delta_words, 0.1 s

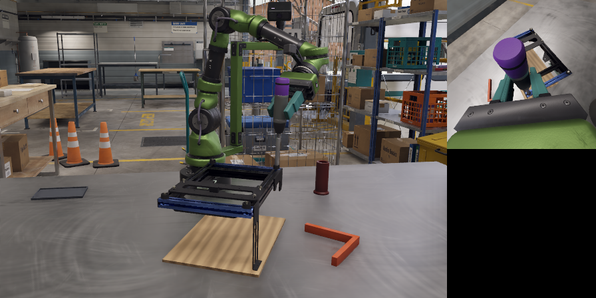R 139 143 1035, -51 59 -62, -79 -4 61, 36. Camera 431, 0 22 97, 100 0 0

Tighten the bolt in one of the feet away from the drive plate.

R down 2 away 2 tipaway 0 close 35
